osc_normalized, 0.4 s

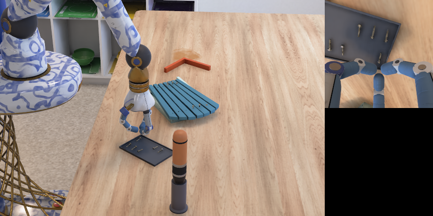R 449 -143 32, 0 0 -100, -61 79 0, 9, tips 0 -12 133, 11 6 133, -11 6 133. Base. Camera 632 -1567 903, -7 87 -48, 100 8 0

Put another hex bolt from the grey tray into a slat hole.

[-0.004, 0.005, -0.081, 0.135, 0.118, -0.212, 0.87, 0.000, 0.000, 0.000, 0.000, 0.000, 0.000, 0.000, 0.000, 0.000, 0.000, 0.000, 0.000]
